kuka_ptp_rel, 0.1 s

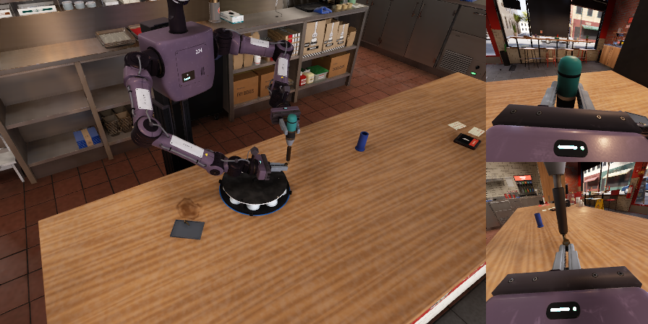R joints 63 30 -104 74 21 9 -107, 645 41 114, 57 81 -15, 81 -58 -1, 5. L joints 75 51 -95 105 12 -18 -103, 656 47 297, 81 -58 -10, -58 -81 -1, 36. Torso joints 706. Base. Camera 1197 -748 928, -55 54 -64, 70 71 0

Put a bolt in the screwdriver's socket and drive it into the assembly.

R: PTP_REL {A1 0.33, A2 -0.14, A3 0.13, A4 0.19, A5 -0.35, A6 -0.32, A7 0.11}
R: GRIP(0.0)
L: GRIP(1.0)
